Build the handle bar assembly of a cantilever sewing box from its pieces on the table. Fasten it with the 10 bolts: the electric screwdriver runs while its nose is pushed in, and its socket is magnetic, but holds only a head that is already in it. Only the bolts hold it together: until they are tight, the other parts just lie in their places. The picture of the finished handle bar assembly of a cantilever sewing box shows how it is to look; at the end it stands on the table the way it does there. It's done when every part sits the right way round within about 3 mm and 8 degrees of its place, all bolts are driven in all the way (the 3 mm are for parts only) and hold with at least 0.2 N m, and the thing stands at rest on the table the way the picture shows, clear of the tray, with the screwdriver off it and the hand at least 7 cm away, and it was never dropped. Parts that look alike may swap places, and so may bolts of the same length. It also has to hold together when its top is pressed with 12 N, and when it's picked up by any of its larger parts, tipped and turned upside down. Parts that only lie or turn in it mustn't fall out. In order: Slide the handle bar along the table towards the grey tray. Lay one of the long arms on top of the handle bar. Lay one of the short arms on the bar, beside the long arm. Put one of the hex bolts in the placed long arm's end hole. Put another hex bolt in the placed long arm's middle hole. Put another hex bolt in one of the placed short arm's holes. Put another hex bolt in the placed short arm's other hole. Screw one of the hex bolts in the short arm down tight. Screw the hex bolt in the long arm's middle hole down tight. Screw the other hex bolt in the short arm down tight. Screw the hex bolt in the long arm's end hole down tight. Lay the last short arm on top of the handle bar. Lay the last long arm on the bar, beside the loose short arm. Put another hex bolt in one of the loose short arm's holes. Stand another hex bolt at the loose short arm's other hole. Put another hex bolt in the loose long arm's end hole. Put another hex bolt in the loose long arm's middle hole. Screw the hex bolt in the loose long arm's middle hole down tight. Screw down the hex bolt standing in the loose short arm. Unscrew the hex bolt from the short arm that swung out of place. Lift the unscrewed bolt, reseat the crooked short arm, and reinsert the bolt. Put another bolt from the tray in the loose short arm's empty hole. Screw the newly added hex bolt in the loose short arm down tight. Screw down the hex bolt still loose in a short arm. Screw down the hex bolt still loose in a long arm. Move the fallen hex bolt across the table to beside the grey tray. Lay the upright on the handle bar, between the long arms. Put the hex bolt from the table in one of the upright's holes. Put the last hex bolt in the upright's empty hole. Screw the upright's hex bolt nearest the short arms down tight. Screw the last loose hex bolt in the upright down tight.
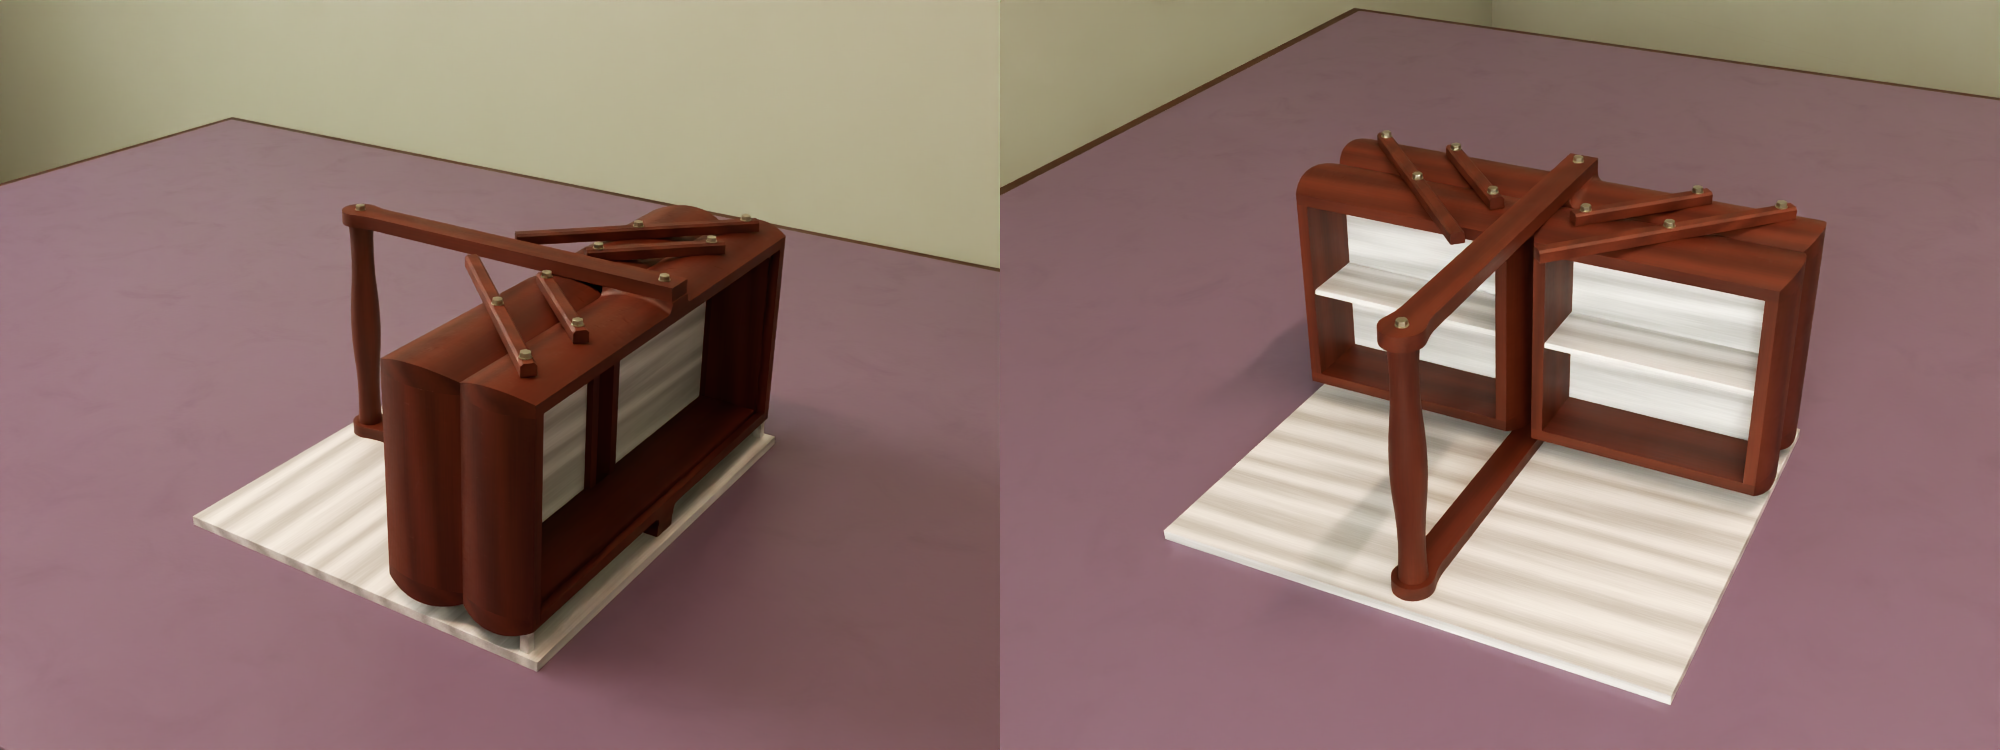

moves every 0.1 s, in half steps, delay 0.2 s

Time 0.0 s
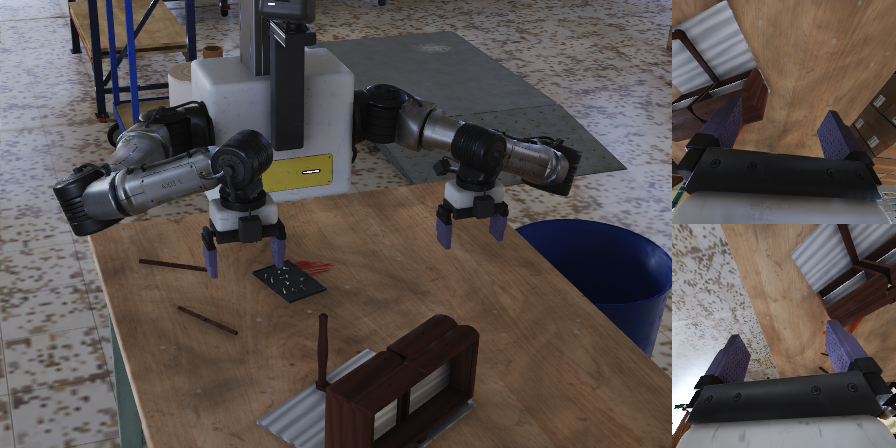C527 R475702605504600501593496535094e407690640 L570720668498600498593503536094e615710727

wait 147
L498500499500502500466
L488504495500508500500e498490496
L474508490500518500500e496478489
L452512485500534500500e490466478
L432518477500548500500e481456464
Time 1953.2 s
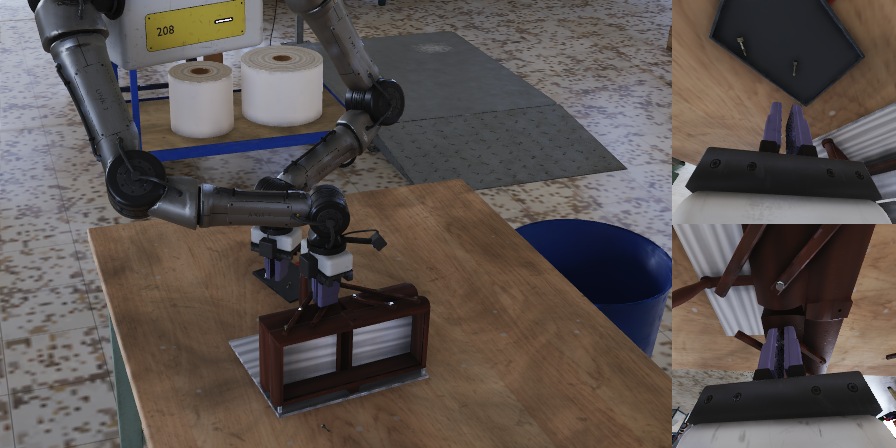C527 R504748653501600497540496408006e423689652 L478776727497600501591503459010e528699784

hold
R503502497500500500500
hold
hold
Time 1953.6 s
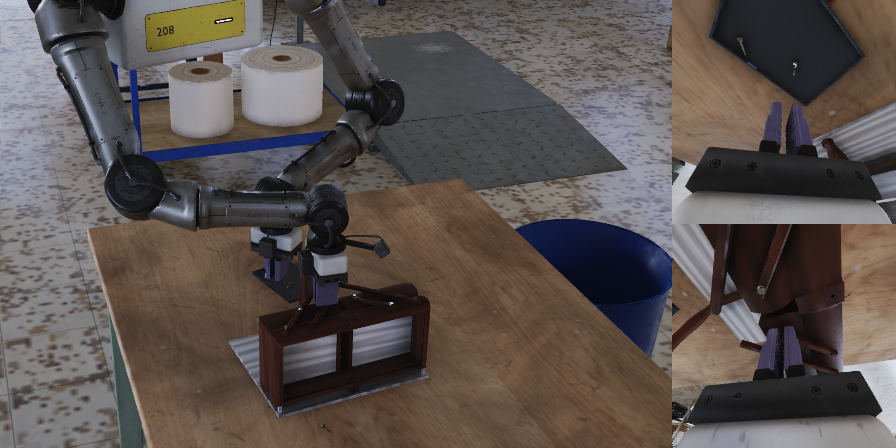C527 R504748653501600496530496405006e423691653 L478776727497600500591503459010e528699784

R501502498e499506507
hold
R501500498e498510511
R501498498
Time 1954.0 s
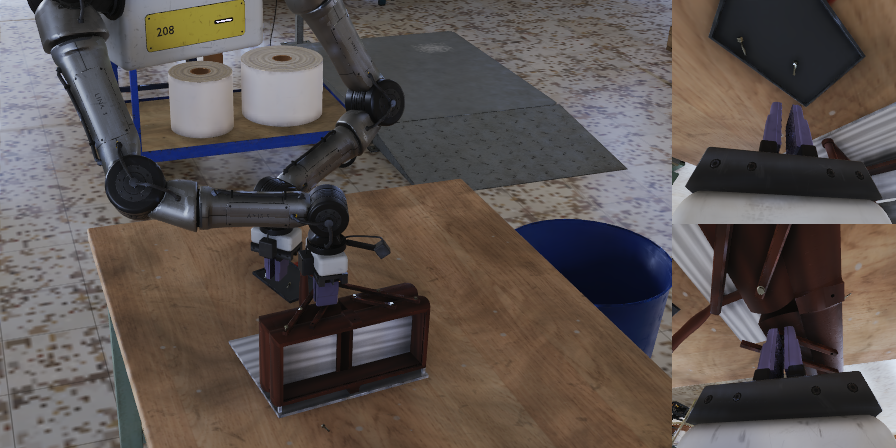C527 R504748653501600496530496405006e423691654 L478776727497600501591503459010e528699784

R501496498e498508514
hold
R501494498e499506510
hold
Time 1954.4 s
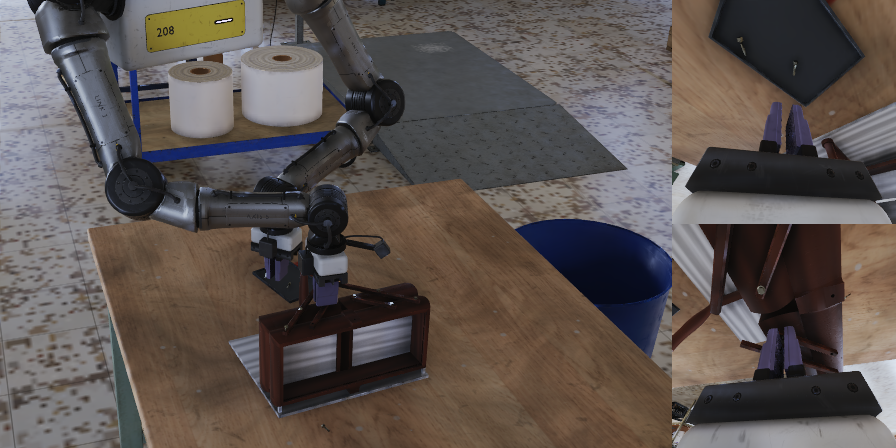C527 R504748653501600496530496405006e423693657 L478776727497600501591503459010e528699784

hold
hold
hold
hold
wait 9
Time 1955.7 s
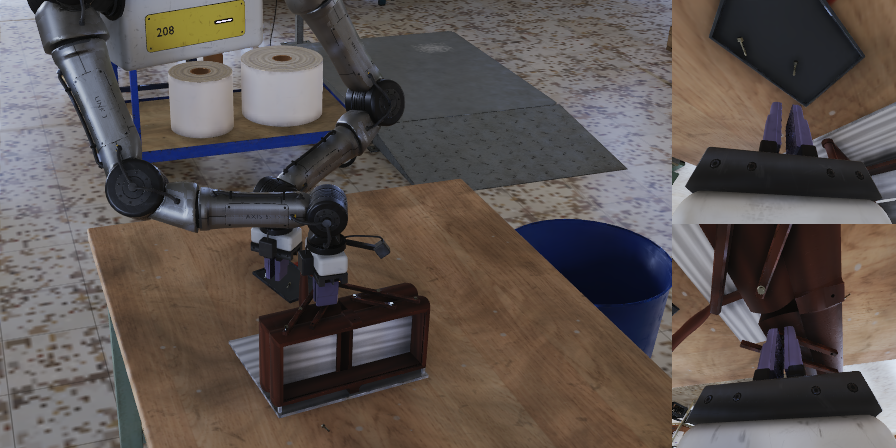C527 R504748653501600496530496405006e423694658 L478776727497600501591503459010e528699784

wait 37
R500494500500500500514 L502502501500498500500
R500496500500500500509 L508510507500494500500
L515518513500490500500
Re499504507 L518520516500488500500
L517516515500490500500
R499506502e498508514 L511508509
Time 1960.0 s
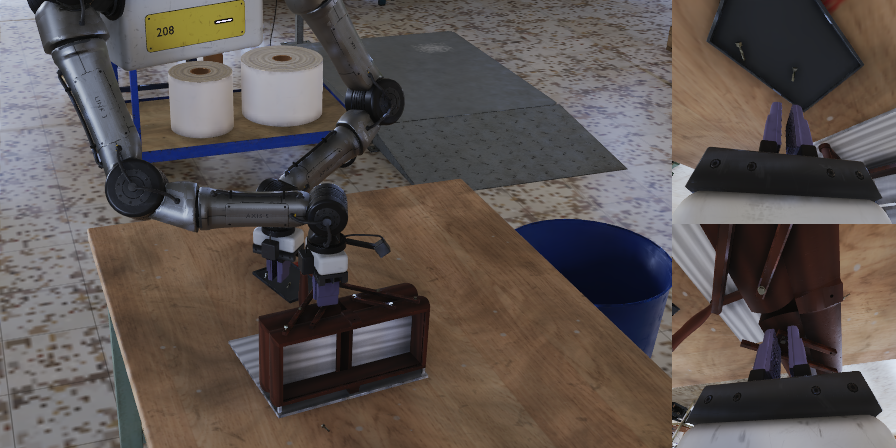C527 R504747653501600496530496405020e423694658 L480778729497600500593503464010e528699786

R498504499
hold
R498498499500496500500
R498488499500488500500
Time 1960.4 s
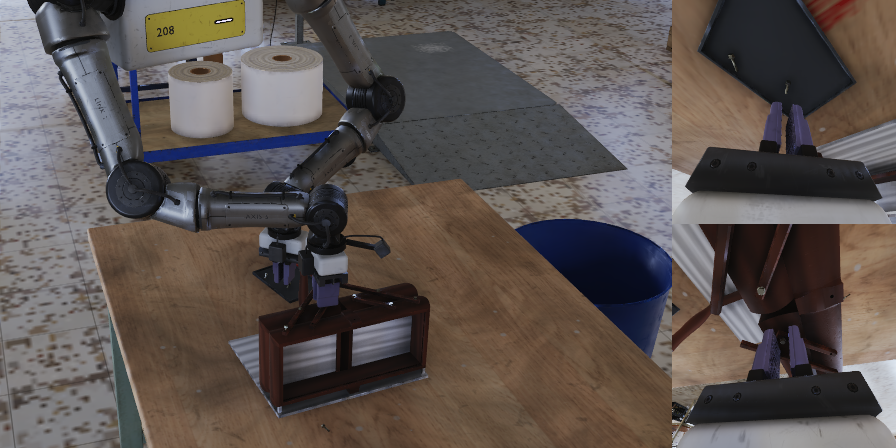C527 R504748653501600496530496405015e423695660 L482780730497600500594503467010e529699787

R500478500500478500500
R500474500500472500500
R500474500500474500500
R500482500500482500500
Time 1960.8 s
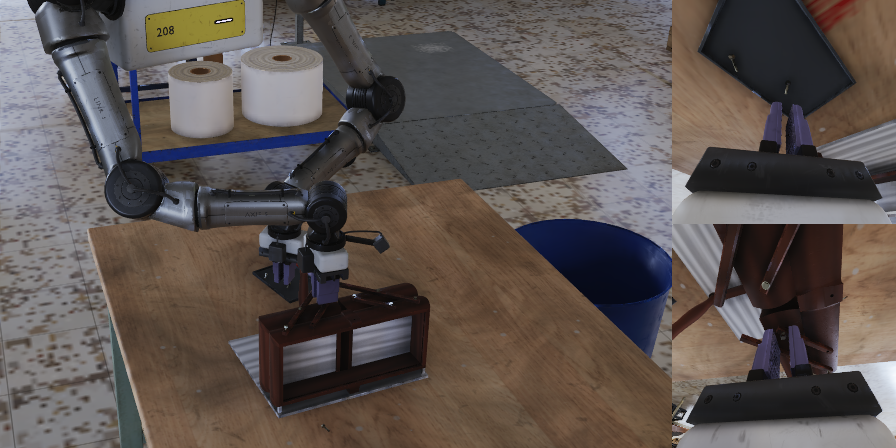C527 R504744653502600496544496410015e422694658 L482780730497600500594503467010e529699787

R500488500500488500500
hold
hold
hold
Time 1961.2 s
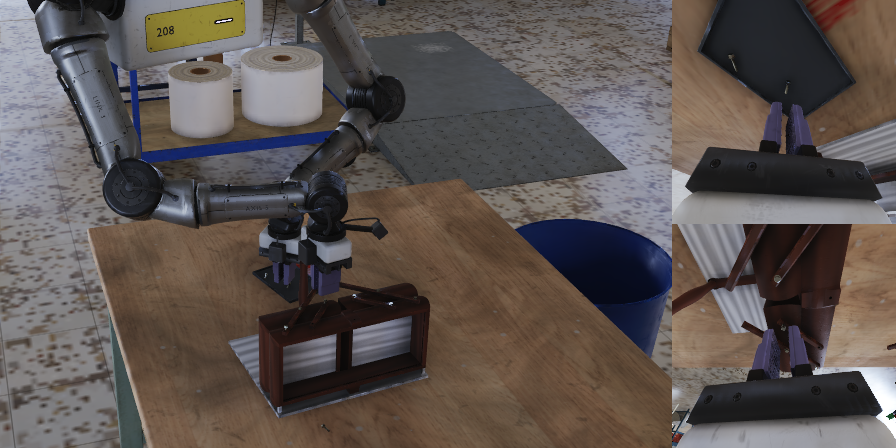C527 R504741653502600496553496415015e422693656 L482780730497600500594503467010e529699787

hold
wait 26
L500502500496498502500
L500504500490498502500
L500510503482498505500
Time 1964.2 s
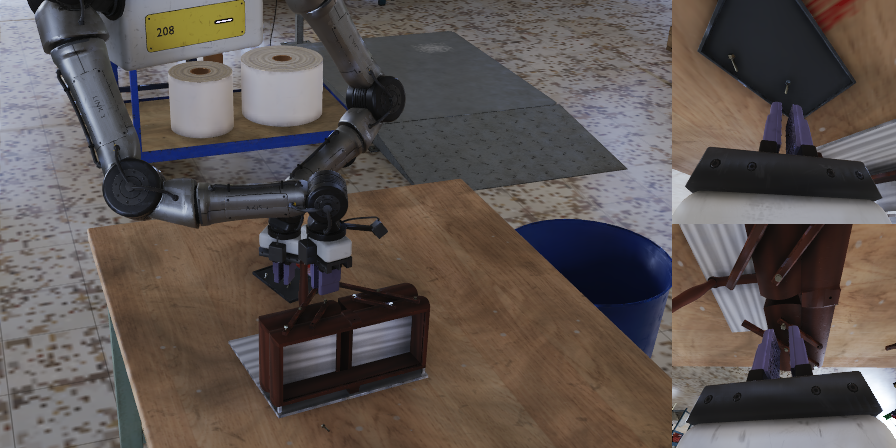C527 R504741653502600496552496415015e422693656 L482780730497600499595503468010e529698788

L502518501469496510500
L502522501467494511500
L502520501476496509500
L498516499488500505500
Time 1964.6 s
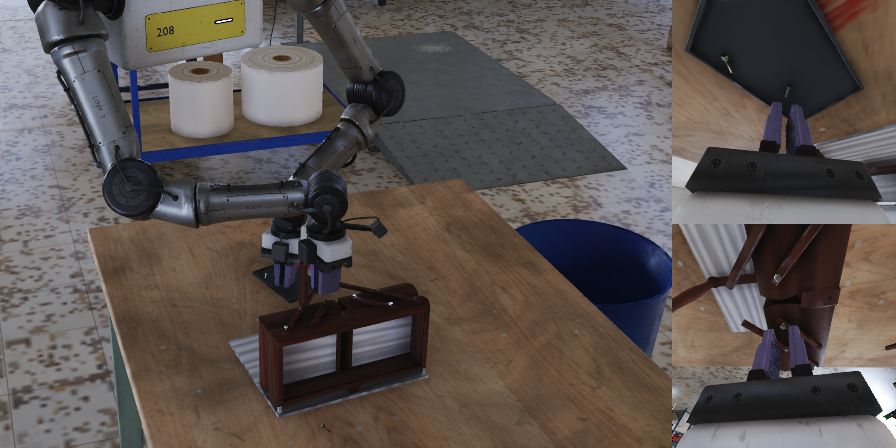C527 R504741653502600496552496415015e422693656 L482783731491598480595502470010e529697795

L501510498496500502500
L500506500
hold
L500504500
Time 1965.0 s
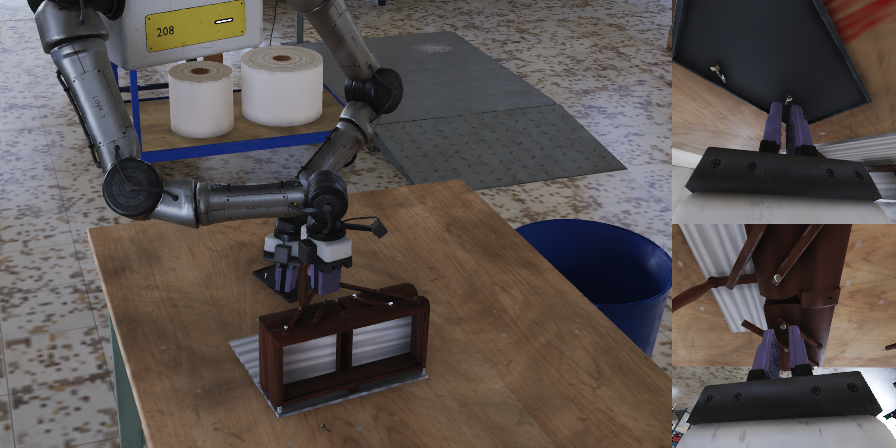C527 R504741653502600496552496415015e422693656 L482786731489596475595503470010e528697796

hold
L500502500500500500497
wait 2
L500502500500500500497
hold
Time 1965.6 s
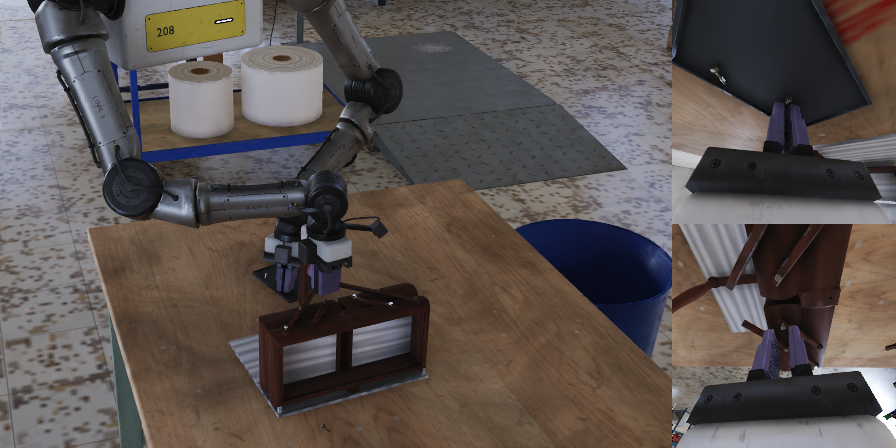C527 R504741653502600496552496415015e422693656 L482786731489596475595503470002e528697796

hold
hold
hold
L500502500500500500506
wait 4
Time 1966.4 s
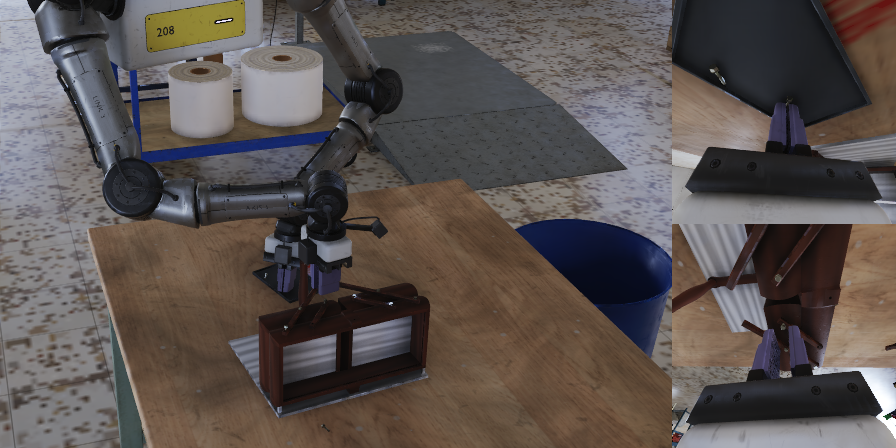C527 R504741653502600496552496415015e422693656 L482786731489596475596503471002e528697796

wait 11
R500500500500498500505
R500500500500492500500
R500500503500482500500
R499498504498466499500
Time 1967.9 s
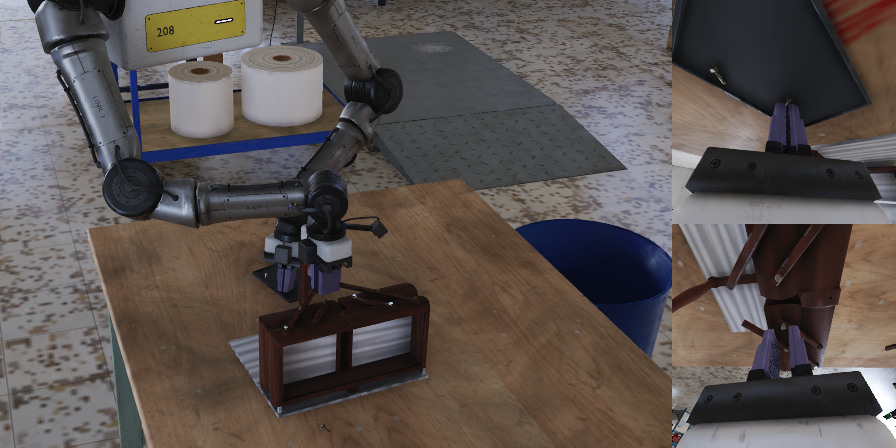C527 R504741653502600496555496416015e422693656 L482786731489596475596503471002e528697796

R499496507497452497500
R499496507496442499500
R500498506497438500500
R499498504497436500500
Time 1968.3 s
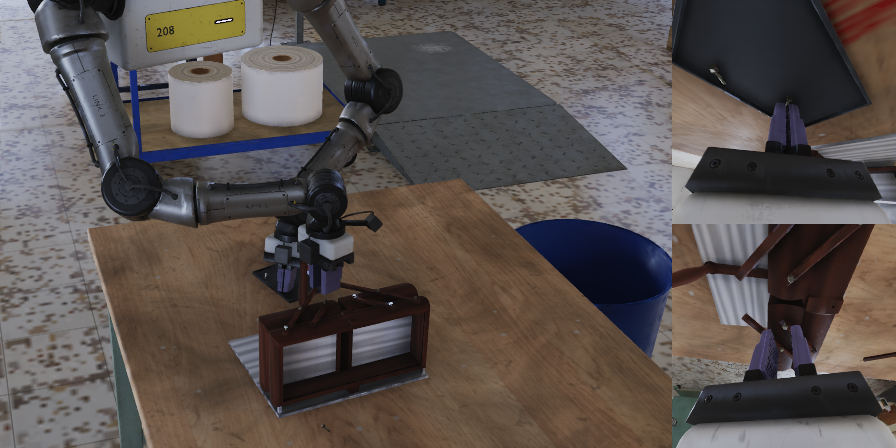C527 R505740655505600495579493439020e422691653 L482786731489596475595503470002e528697796

R498498506497436497500e497482473
R498498509498438499500
R496500507497438500500
R496500510497436500500
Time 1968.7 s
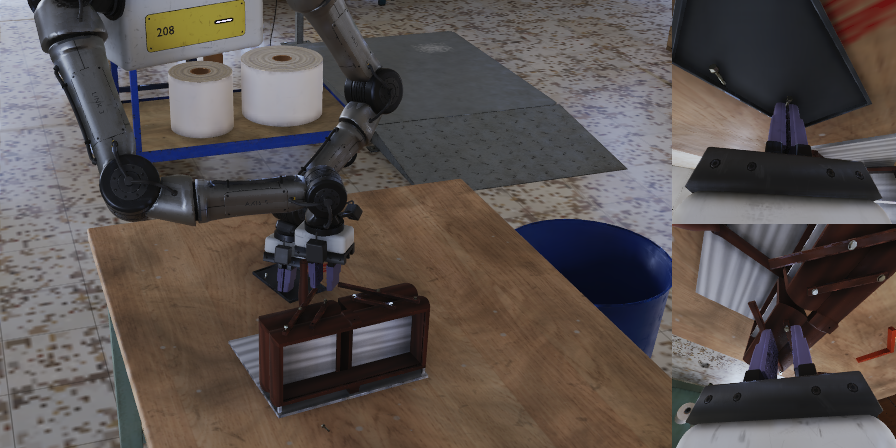C527 R505740656507600495597492477020e421688648 L482786731489596475596503471002e528697796

R496500510497436500500
R496500507496438502500
R492502506496438502500e501480477
R491502508496436502500
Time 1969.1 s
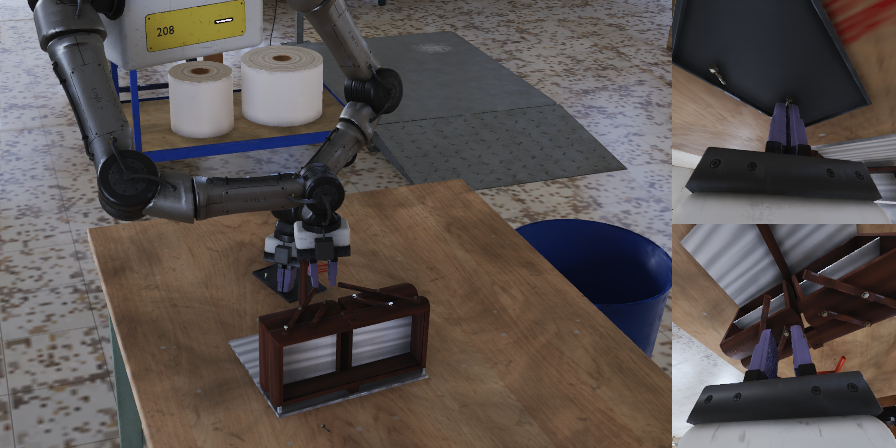C527 R505740659509600497595493531020e421685645 L482786731489596475595503471002e528697796

R491502508496436502500 L500500500
R492502509496436502500 L498482499498502499500
R492502509497438503500 L498460496498504496500
R491502511497438503500 L499456489500516484500
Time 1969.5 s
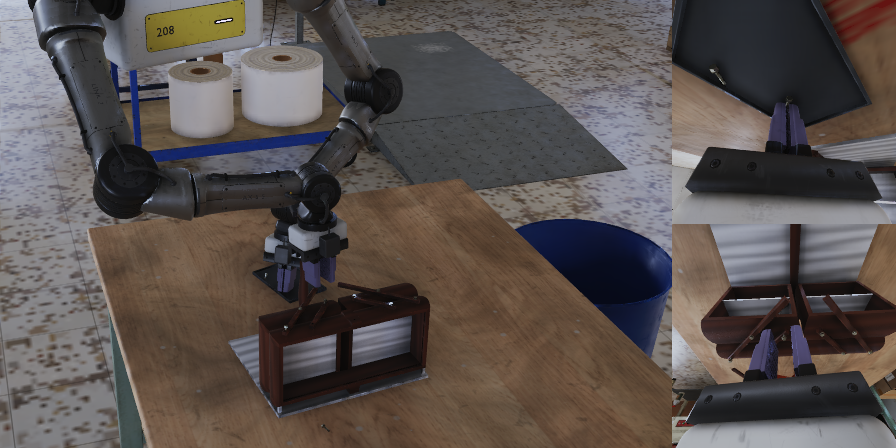C527 R503741662509600497574495567020e421681640 L482786731489596475595503470002e528696796

R489502509497436503500e500480482 L499466477501530472500
R488504508497436503500 L495476466501540463500
R488504508496438502500 L499482462502546459500e495518445
R488504511497438503500 L501484463503548454500
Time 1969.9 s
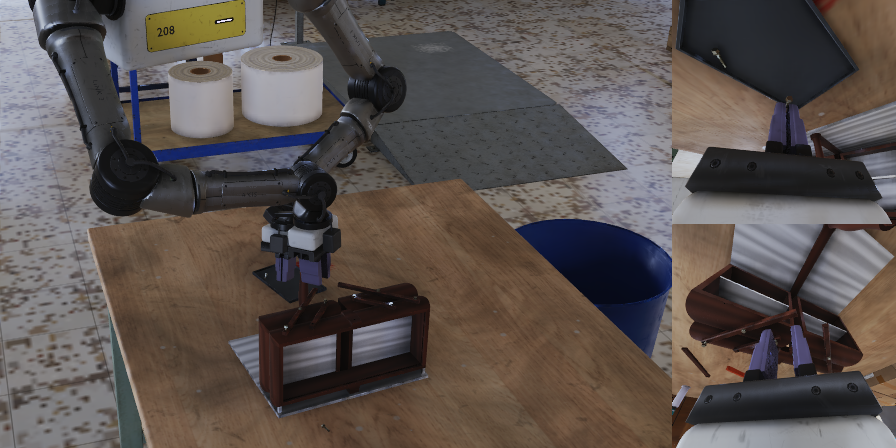C527 R501741664508600499534498594020e421677637 L482777727500597476589489455002e529697793

R486504509497436503500 L498484463501548453500
R485504508497436503500e503478484 L496484462501548456500
R485506508497438503500 L495482461501548456500
R485506508497436503500 L497480458500548455500
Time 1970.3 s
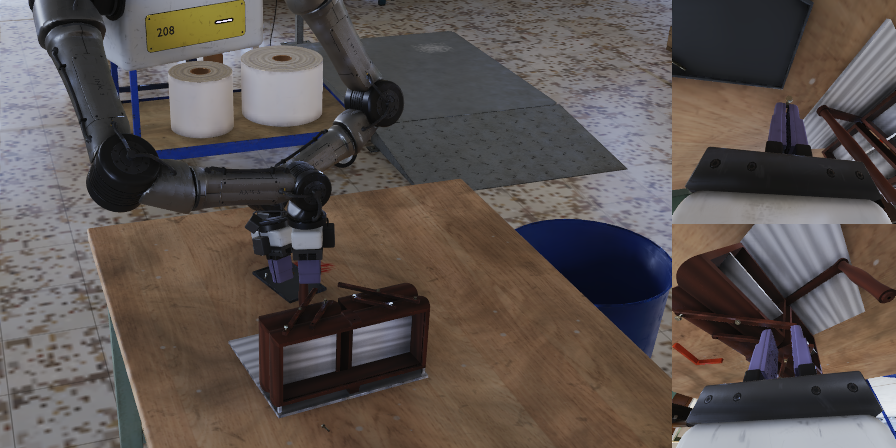C527 R496742667506600500481501598020e422673634 L480774719525593472554463425002e527701781

R484506510497436503500 L496480459500548455500
R482506511499438504500 L495480461503548454500e495504442
R484504510499438504500 L498480460503548454500
R482506508499436504500 L496478459501548456500
